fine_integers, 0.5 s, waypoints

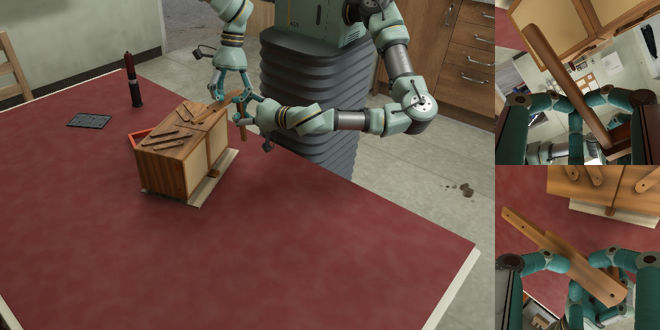R 541 60 297, 29 9 -95, -95 -2 -30, 29, tips 0 -19 129, 23 10 131, -22 10 132. L 479 52 232, 10 -96 -24, 99 11 -2, 10, tips 0 17 131, 7 -8 129, -8 -7 129. Base. Camera 1219 777 835, -58 -54 -61, -68 73 -1
54109,6023,29732,-20605,19839,-2167,2926,0,-1862,12880,2267,999,13143,-2238,997,13169,47926,5182,23221,12900,14600,-10304,988,0,1717,13145,682,-826,12890,-810,-735,12914,0,0,0

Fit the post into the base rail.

54163,5929,29893,-20600,19841,-2166,2048,0,-2407,13240,1695,1215,13205,-1735,1231,13220,47856,5177,23161,12897,14596,-10308,0,0,892,12724,590,69,12513,-411,-36,12415,-1,6,-2
